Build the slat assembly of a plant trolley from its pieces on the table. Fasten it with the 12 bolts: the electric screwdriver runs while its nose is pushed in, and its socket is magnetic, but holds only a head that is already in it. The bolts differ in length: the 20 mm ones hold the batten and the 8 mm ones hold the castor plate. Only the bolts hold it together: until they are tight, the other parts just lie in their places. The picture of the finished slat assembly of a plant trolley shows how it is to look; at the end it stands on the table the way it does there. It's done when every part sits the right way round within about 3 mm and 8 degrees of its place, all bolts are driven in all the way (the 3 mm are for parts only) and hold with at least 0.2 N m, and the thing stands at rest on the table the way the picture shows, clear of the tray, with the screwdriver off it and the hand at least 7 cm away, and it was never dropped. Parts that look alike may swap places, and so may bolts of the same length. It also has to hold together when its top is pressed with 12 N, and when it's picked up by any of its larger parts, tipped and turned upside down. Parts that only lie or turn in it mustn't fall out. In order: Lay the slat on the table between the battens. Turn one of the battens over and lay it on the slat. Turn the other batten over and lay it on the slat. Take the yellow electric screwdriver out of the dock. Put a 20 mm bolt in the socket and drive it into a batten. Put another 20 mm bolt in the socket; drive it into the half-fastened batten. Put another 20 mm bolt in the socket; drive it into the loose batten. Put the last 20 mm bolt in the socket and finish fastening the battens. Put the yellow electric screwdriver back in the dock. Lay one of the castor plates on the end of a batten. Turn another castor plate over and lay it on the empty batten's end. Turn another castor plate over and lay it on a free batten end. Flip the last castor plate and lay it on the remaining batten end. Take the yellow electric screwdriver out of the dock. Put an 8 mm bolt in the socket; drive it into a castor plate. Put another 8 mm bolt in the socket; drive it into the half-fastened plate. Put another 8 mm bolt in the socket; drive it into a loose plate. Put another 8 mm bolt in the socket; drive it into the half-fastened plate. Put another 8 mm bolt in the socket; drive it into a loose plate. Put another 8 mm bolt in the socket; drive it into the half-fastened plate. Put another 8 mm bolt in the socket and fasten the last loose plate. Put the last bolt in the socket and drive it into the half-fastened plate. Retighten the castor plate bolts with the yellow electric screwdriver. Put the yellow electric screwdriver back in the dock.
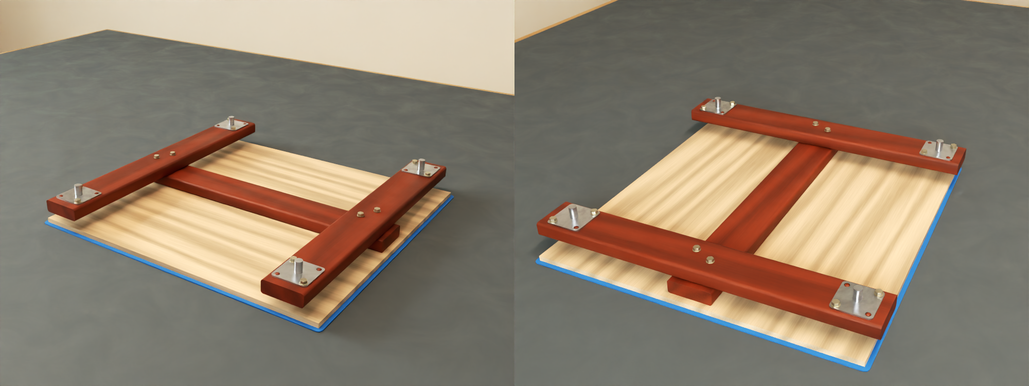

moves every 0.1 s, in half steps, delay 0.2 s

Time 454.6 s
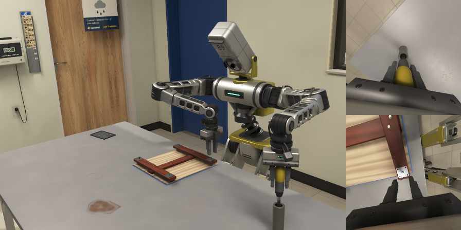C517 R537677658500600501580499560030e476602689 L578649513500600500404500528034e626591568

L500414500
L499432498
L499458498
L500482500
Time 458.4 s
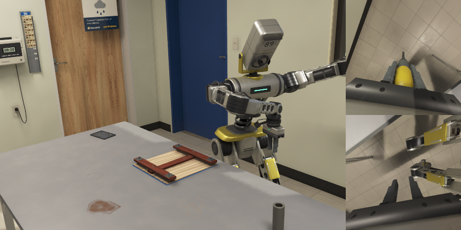C517 R612677657499600500463500593030e560602611 L762624658499600500448500415034e722586714

R486500495500506500500 L488498459500508500500 B496500521
R485500493500508500500 L485500456500508500500 B498500513
R484500495500508500500 L484498455500506500500 B498500506
R486500495500506500500 L488498459502506499500 B494500503
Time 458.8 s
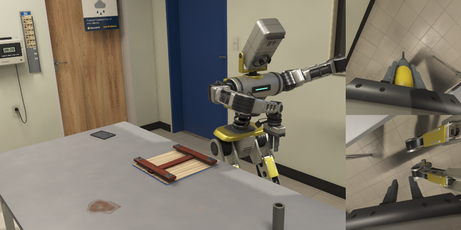C517 R613677659499600500460500592030e566602609 L763624665500600500450500413034e720584722

R490500497500504500500 L491498474 B485500504
L495496494 B474500507
R501498504500500500500 L500496507 B462500510
R504500505500498500500 L502496513 B453499513
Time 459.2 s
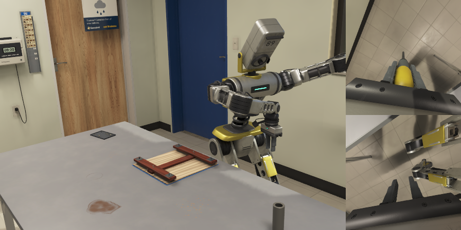C517 R610677662499600500462500593030e564602610 L760625664500600501448501414034e718583719

R505500504 L503496518498498501500 B445499515
R504500502500498500500 L503496515 B439499516
R504498502 L504496512500498500500 B435499517
L503498510 B432499518
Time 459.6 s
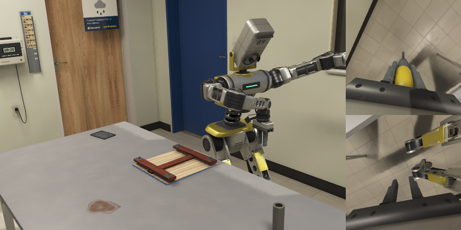C517 R604677681499600500458499591030e560602626 L753624691500600500453500412034e710583742

R501500502 L500498507 B432499518
B433499518
B437499517
L499498496 B442499516
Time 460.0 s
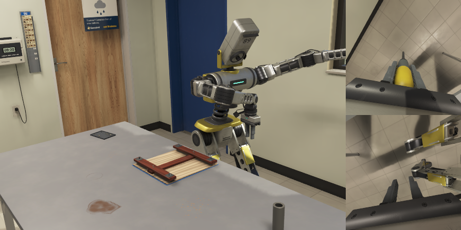C517 R593677709499600500453499588030e552602650 L742624728500600500458500409034e695583775

R498500497 L499498491 B449499514
L497500490 B457499511
R496500495 L498500487500502500500 B467500508
R495500496500502500500 L498500484 B477500506
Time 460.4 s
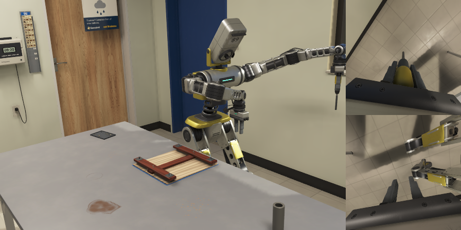C517 R582677730499600500449500586030e544602671 L730624755500600500462500408034e681583802

R496502495 L500500483500502500500 B488500504
R495502496500504500500 L497498482500502500500 B496500499
R494500495 L496498474500504500500 B499500490
R488500494500506500500 L493498463500506500500 B497500480
